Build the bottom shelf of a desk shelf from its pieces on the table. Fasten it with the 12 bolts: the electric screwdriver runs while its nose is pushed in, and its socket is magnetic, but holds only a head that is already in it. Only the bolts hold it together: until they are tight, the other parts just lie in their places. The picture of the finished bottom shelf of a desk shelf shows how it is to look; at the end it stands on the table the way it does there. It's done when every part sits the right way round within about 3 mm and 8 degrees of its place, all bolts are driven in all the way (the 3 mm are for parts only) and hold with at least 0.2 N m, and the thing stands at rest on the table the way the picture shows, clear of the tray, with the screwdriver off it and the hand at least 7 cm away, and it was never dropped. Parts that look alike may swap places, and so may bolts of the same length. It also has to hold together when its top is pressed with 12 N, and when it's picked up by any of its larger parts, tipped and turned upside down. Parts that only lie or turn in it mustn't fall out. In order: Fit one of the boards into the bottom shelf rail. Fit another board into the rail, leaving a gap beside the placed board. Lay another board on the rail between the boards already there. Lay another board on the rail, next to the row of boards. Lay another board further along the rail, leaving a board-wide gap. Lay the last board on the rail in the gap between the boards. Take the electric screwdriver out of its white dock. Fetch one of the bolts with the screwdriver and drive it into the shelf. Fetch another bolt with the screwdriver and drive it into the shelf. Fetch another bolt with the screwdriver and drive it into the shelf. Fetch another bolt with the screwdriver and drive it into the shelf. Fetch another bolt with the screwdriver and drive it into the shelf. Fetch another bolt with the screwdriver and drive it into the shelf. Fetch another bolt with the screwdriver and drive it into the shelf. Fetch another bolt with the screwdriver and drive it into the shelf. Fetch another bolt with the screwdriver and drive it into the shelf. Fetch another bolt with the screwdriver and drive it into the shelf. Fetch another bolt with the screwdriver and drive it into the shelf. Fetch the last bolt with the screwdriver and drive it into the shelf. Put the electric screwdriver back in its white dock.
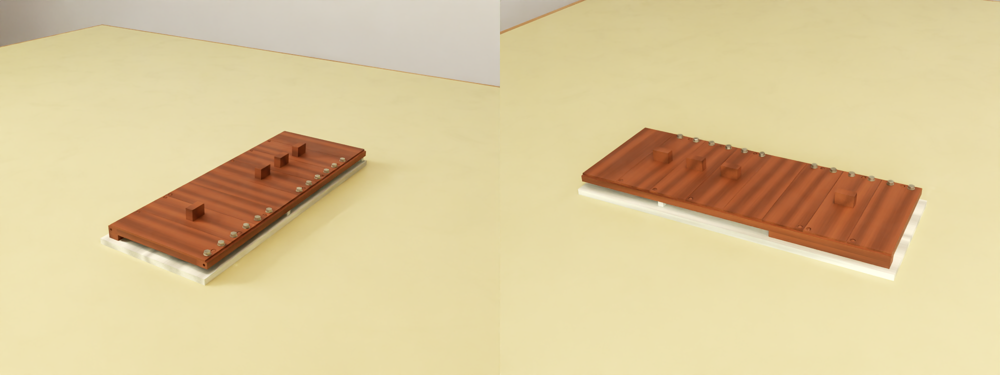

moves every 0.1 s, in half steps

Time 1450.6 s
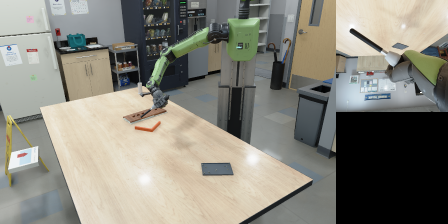C523 R485623576501466406557578473000t535564602i520538568m505537567r490533562e497579689

R506496498 B500500586
Rr499510492 B500500585
R501498502 B500500583
R497500502m500509491 B500500580
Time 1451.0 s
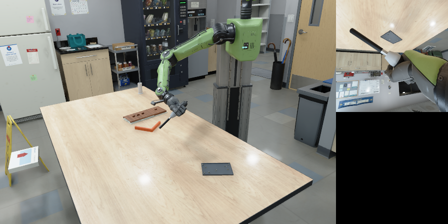C523 R511623550522466408561578486000t535564602i520538568m506537567r490533562e498579659

R492502503 B500500577
R490504503r499510492 B500500574
R487504503502502499500 B500500569
R482506504 B500500563
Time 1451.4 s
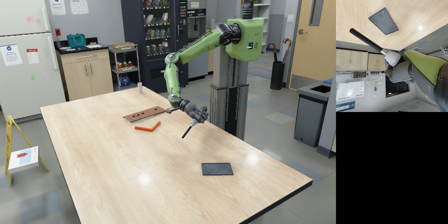C523 R541624529542466416563577501000t535564602i520538568m506537567r490533562e505580634

R480506503500502500500 B500500557
R474510502m499509491 B500500551
R473510501500502500500r500510492 B500500543
R468510502501504502500i500507490 B500500536
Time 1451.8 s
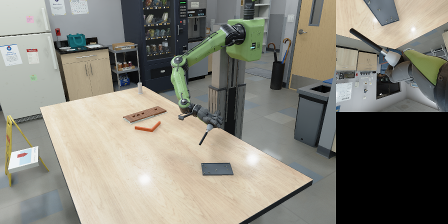C523 R558626519552466422563577509000t535564602i520538568m505537567r491533562e513581618

R467508503501504502500 B500500528
R464510503500504500500 B500500520
R461512502500504500500r499510492 B500500512
R461510502500504500500 B498500505
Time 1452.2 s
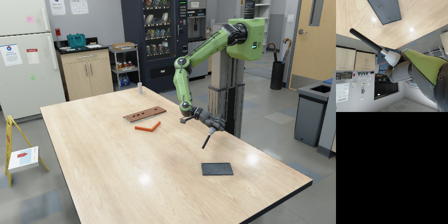C523 R558628516554466423562577510000t535564602i520538568m505537567r491534562e518582613

R462510504 B488500501
R470506503500502500500 B473500499
R478500507500502500500 B463500499
R487496510m500509490 B465500499
